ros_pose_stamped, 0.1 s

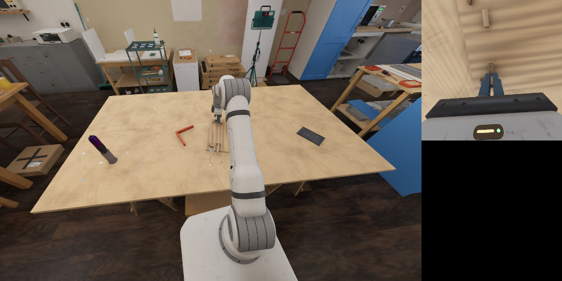R 722 -111 40, -1 -3 -100, -93 36 -1, 6. Base. Head -14 48. Camera 0 131 675, 65 -17 -74, -25 -97 0
pose: {position: {x: 0.7223, y: -0.1112, z: 0.0400}, orientation: {x: 0.566, y: -0.824, z: 0.012, w: 0.012}}
gripper: {position: 0.0059}
base: {forward: 0.0000, left: 0.0000, turn_left: 0.000}
head: {pan: -0.252, tilt: 0.836}

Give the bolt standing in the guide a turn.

pose: {position: {x: 0.7236, y: -0.1130, z: 0.0387}, orientation: {x: 0.566, y: -0.824, z: 0.012, w: 0.014}}
gripper: {position: 0.0000}
